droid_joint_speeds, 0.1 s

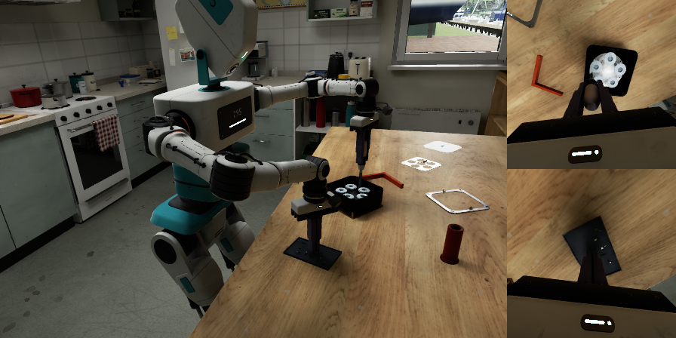R joints 85 24 -103 99 -97 76 118, 430 -70 20, 0 1 -100, -66 -75 -1, 2. L joints 93 59 -86 97 92 -96 23, 477 329 167, 1 0 -100, -26 -97 0, 29. Torso joints 315. Base. Camera 705 -909 650, -45 80 -39, 88 47 -5

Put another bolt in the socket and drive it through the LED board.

[0.02, 0.18, 0.12, 0.15, -0.08, -0.25, -0.60, 1.00, 0.13, -0.05, 0.10, -0.10, 0.09, -0.21, -0.03, 1.00, 0.001, 0.000, 0.000, 0.00]
